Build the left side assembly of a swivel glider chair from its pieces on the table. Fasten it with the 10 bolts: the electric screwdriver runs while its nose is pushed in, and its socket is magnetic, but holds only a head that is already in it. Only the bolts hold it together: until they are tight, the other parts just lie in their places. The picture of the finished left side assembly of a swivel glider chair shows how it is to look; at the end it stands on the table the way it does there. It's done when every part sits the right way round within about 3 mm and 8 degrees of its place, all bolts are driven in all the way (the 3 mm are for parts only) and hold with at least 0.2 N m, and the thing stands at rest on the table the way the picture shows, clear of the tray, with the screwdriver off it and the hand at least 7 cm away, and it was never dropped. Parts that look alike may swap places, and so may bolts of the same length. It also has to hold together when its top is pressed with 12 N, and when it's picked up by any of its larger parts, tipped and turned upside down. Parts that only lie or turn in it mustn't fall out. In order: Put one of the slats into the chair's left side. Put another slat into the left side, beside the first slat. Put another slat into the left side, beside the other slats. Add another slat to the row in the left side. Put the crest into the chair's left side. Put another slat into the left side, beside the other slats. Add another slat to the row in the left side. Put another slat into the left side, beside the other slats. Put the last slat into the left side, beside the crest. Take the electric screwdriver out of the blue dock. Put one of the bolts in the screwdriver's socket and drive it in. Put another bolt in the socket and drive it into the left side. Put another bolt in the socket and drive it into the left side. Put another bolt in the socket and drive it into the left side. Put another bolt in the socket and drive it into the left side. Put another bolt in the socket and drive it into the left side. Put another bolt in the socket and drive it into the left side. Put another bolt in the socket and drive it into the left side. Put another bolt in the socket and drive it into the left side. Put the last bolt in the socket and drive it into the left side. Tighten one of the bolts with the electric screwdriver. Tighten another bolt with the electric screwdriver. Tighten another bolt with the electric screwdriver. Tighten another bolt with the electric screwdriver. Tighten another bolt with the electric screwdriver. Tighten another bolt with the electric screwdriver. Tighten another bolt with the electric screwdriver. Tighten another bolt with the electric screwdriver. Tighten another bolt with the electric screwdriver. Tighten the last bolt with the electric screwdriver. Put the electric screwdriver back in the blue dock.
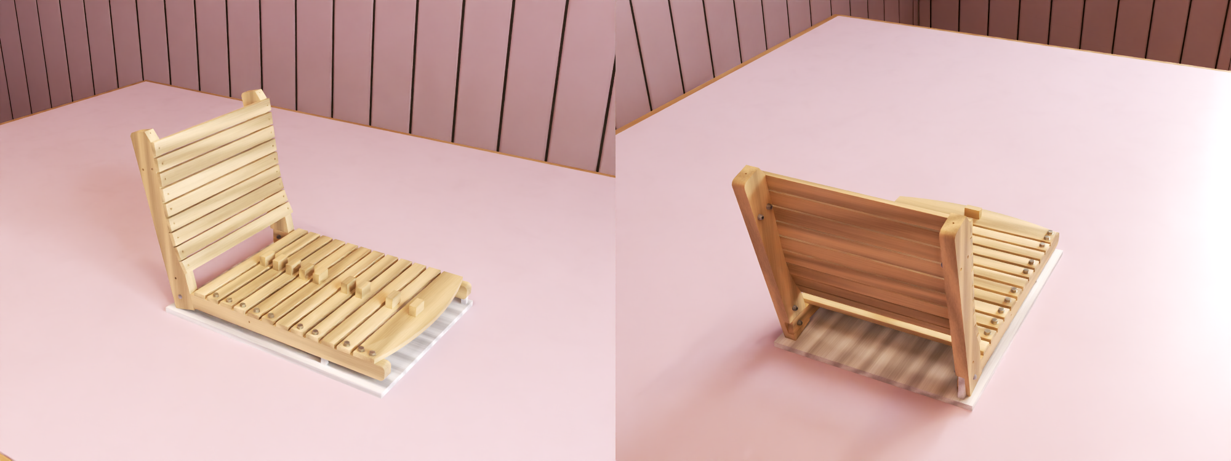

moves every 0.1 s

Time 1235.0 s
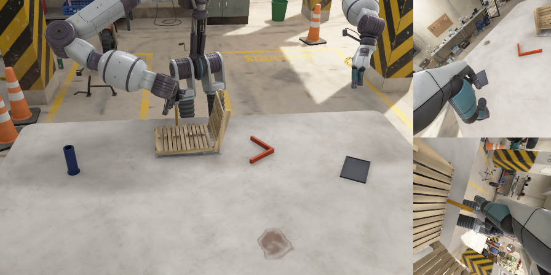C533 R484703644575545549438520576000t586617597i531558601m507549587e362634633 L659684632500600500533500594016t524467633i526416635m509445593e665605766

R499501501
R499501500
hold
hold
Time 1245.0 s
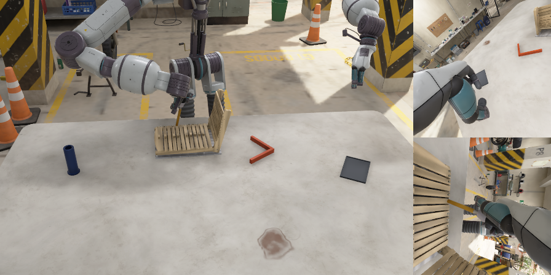C533 R490709644561564547435507575000t586617597i531557600m507549586e372643628 L659685632500600500533500594016t524467633i526416635m509445593e665605766

R516511503498500516500
R516512503499501516500
R513508502499501513500
R507501502
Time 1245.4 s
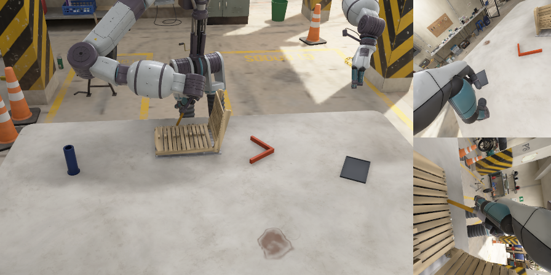C533 R495713645547576545435495576000t586616597i531557600m507549586e384652623 L659685632500600500533500594016t524467633i526416635m509445593e665605766

R503494502
R503490501
R503488501501500499500
R502488500501500496500
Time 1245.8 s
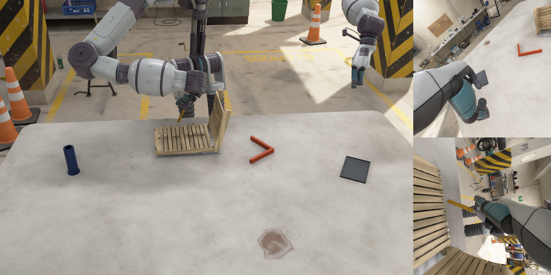C533 R496710645547575546435495576000t586616597i531557600m507549586e384652622 L658684632500600500533500594016t524467633i526416635m509445593e665605766

R497488499501500492500
R491487498501500488500
R487487498502500485500
R486488498502500484500
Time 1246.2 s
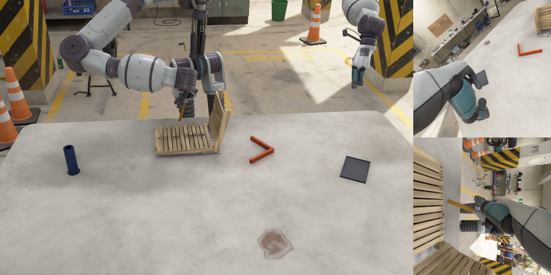C533 R494703645561563547435506576000t586616597i531557600m507549586e376646625 L659684632500600500533500594016t524467633i526416635m509445593e665605766

R486489498502500484500
R486489498502500484500
R491492498501500487500
R499496499501500491500
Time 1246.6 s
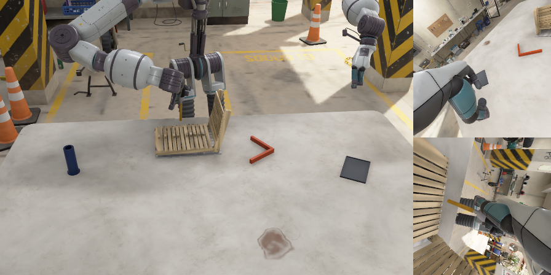C533 R490699644572549549437517576000t586616597i531557600m507549586e366638630 L658684632500600500533500594016t524467633i526416635m509445593e665605766

R506500499
R508505500500500499500
R506506501
R502505501
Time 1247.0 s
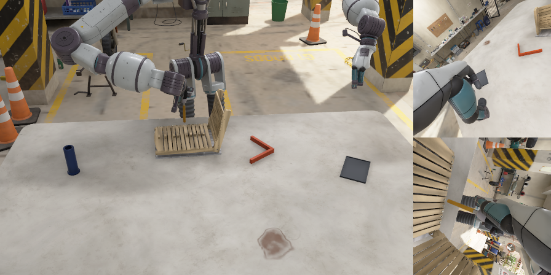C533 R492700644574545549438520576000t586616597i531557600m507549586e368640631 L659685632500600500533500594016t524467633i526416635m509445593e665605766

R500504500
R500503500
R500502500
hold
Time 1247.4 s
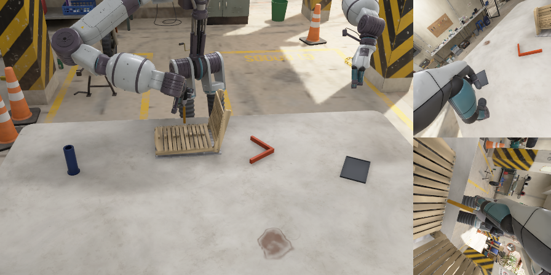C533 R492702644574545549438520576000t586616597i531557600m507549586e368641631 L658684632500600500533500594016t524467633i526416635m509445593e665605766

hold
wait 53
R500500500
R500503500
R501505500
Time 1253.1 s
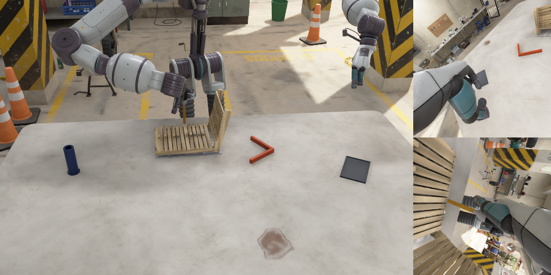C533 R492702644574545549438520576000t586616597i531557600m507549586e368641631 L659684632500600500533500594016t524467633i526416635m509445593e665605766

R501504500
R500502500
R500501501
hold
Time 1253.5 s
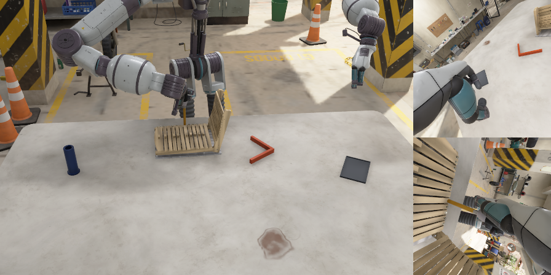C533 R493704644574545549438520576000t586616597i531557600m507549586e368642631 L659684632500600500533500594016t524467633i526416635m509445593e665605766

R500500500
R500501499
hold
R500501500
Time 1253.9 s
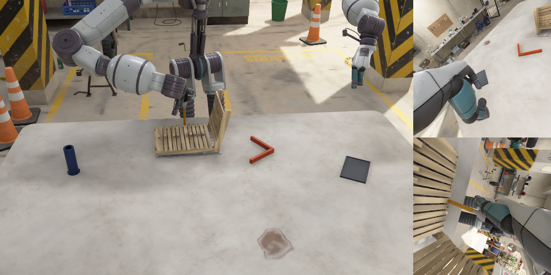C533 R493704644574546549438520576000t586617597i531557600m507549586e369642631 L659685632500600500533500594016t524467633i526416635m509445593e665605766

R500501500
hold
R499503500
R499504500
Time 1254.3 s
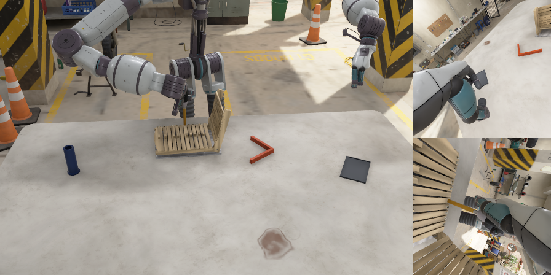C533 R493705644574546549438520576000t586617597i531557600m507549586e369642631 L659684632500600500533500594016t524467633i526416635m509445593e665605766

R500504500
R500504500
R500504500
hold
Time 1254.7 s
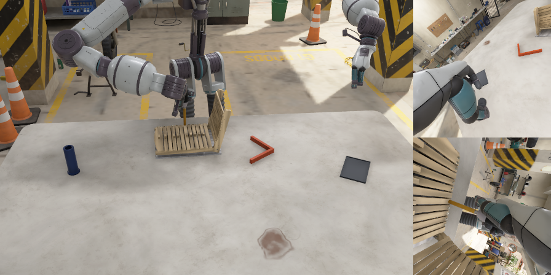C533 R493705644574546549438520576000t586617597i531557600m507549586e369643631 L659685632500600500533500594016t524467633i526416635m509445593e665605766

hold
R499503500
hold
R499503500
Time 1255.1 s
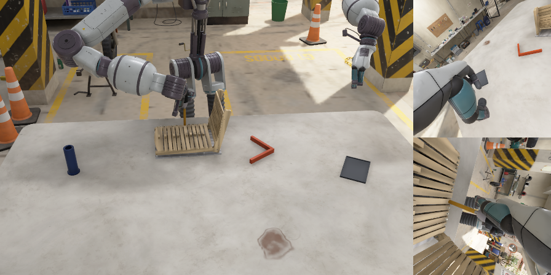C533 R493706644574547549438520576000t586617597i531557600m507549586e369643631 L659685632500600500533500594016t524467633i526416635m509445593e665605766

hold
hold
R500503500
hold
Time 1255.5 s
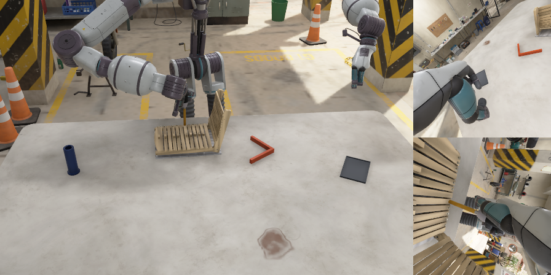C533 R493706644574547549437520575000t586617598i531557600m507549586e369643631 L659685632500600500533500594016t524467633i526416635m509445593e665605766

R499503500
hold
hold
hold
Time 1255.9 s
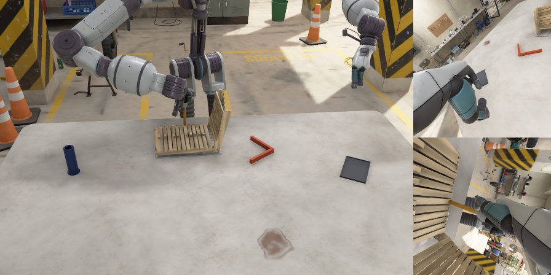C533 R493706644574547549437520575000t586617598i531557600m507549586e369643631 L659685632500600500533500594016t524467633i526416635m509445593e665605766

hold
hold
hold
hold
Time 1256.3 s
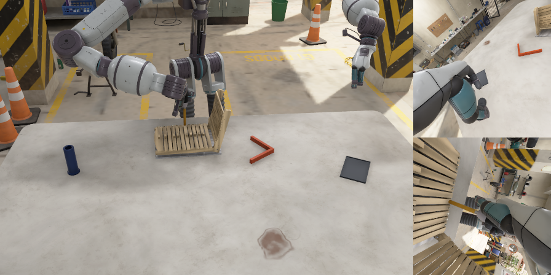C533 R493706644574547549438520575000t586617598i531557600m507549586e369643631 L659685632500600500533500594016t524467633i526416635m509445593e665605766

hold
hold
hold
hold
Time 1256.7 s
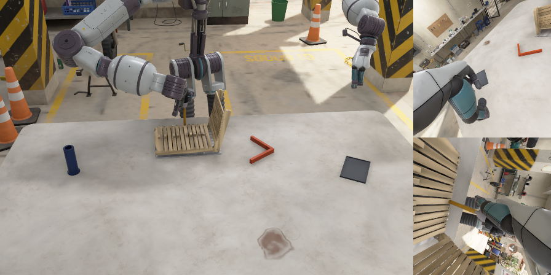C533 R493706644574547549438520575000t586617598i531557600m507549586e369643631 L659685632500600500533500594016t524467633i526416635m509445593e665605766

hold
hold
hold
hold
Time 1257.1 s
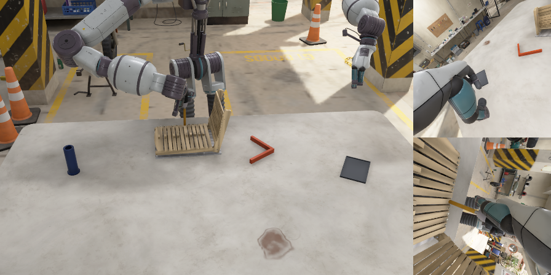C533 R493706644574547549438520575000t586617598i531557600m507549586e369643631 L659684632500600500533500594016t524467633i526416635m509445593e665605766

hold
hold
hold
hold
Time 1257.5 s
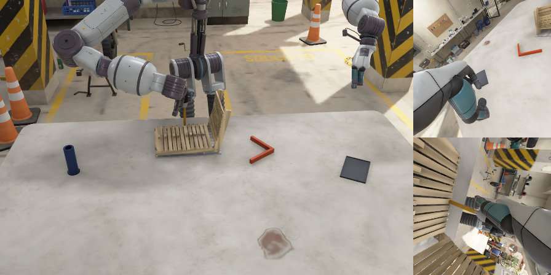C533 R493706644574547549438520576000t586617598i531557600m507549586e369643631 L659684632500600500533500594016t524467633i526416635m509445593e665605766

hold
hold
hold
hold
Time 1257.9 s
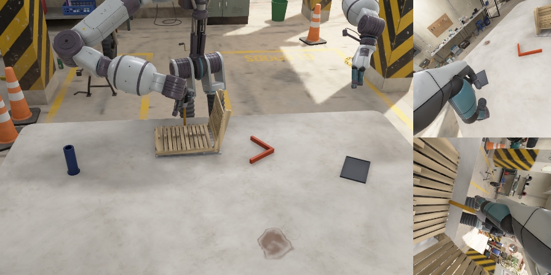C533 R493706644574547549438520576000t586617598i531557600m507549586e369643631 L659684632500600500533500594016t524467633i526416635m509445593e665605766

hold
hold
hold
hold
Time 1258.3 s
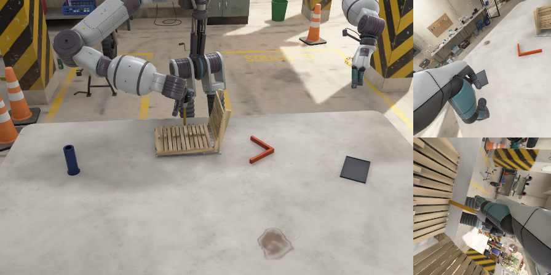C533 R493706644574547549438520576000t586617598i531557600m507549586e369643631 L659684632500600500533500594016t524467633i526416635m509445593e665605766

hold
hold
hold
hold
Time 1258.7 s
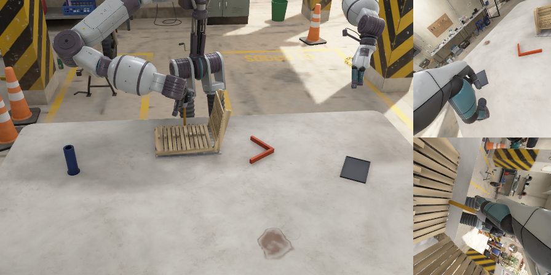C533 R493706644574547549438520576000t586617598i531557600m507549586e369643631 L659684632500600500533500594016t524467633i526416635m509445593e665605766

hold
hold
hold
hold
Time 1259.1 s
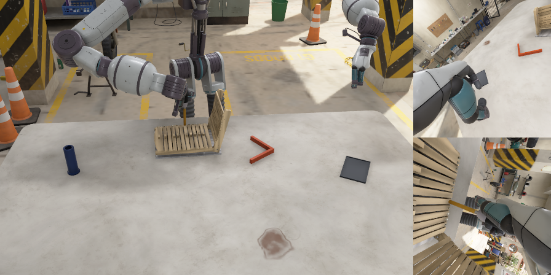C533 R493706644574547549438520576000t586617598i531557600m507549586e369643631 L659684632500600500533500594016t524467633i526416635m509445593e665605766

hold
hold
hold
hold
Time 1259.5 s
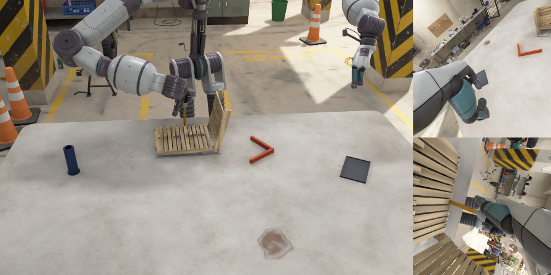C533 R493706644574547549438520576000t586617598i531557600m507549586e369643631 L659684632500600500533500594016t524467633i526416635m509445593e665605766

hold
hold
hold
hold
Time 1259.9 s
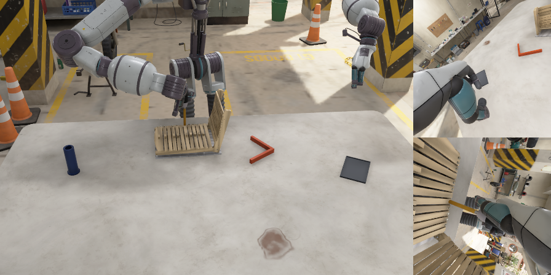C533 R493706644574547549438520576000t586617598i531557600m507549586e369643631 L659684632500600500533500594016t524467633i526416635m509445593e665605766

hold
hold
hold
hold
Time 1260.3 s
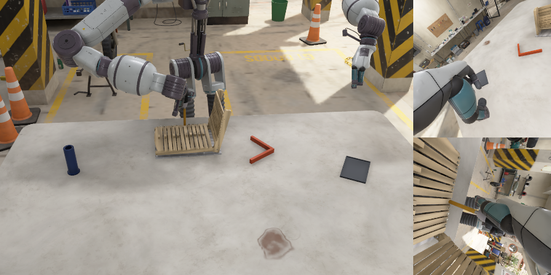C533 R493706644574547549438520576000t586617598i531557600m507549586e369643631 L659684632500600500533500594016t524467633i526416635m509445593e665605766

hold
hold
hold
hold
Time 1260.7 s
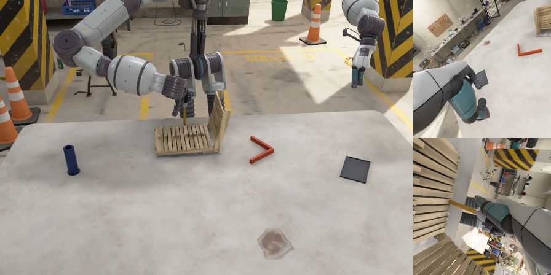C533 R493706644574547549438520576000t586617598i531557600m507549586e369643631 L659684632500600500533500594016t524467633i526416635m509445593e665605766

hold
hold
hold
hold
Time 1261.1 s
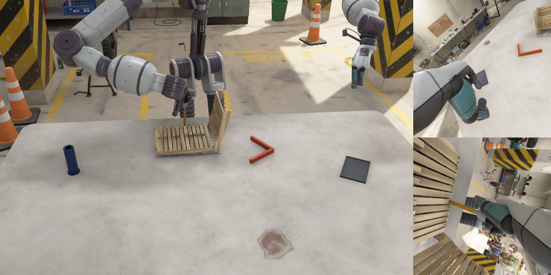C533 R493706644574547549438520576000t586617598i531557600m507549586e369643631 L659684632500600500533500594016t524467633i526416635m509445593e665605766

hold
hold
hold
hold
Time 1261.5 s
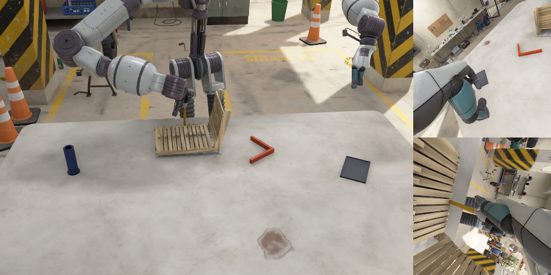C533 R493706644574547549438520576000t586617598i531557600m507549586e369643631 L659684632500600500533500594016t524467633i526416635m509445593e665605766

hold
hold
hold
R500500500
